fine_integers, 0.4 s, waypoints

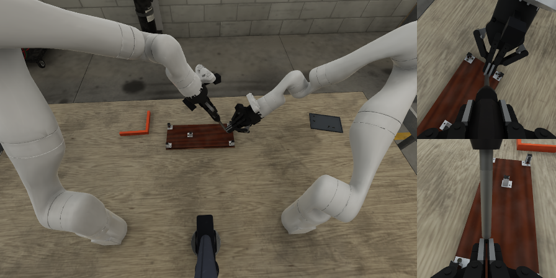R 439 -132 80, -13 75 -65, 99 17 0, 2. L 424 -42 221, 9 -44 -89, -86 -49 15, 28. Camera -90 -4 813, 55 -3 -84, -5 -100 0
43905,-13176,7987,-15369,-18222,-7074,197,42383,-4177,22091,24100,-13422,4286,2809

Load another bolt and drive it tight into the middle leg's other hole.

43899,-13184,8017,-15365,-18213,-7076,0,42361,-4148,22101,22994,-15515,4682,44
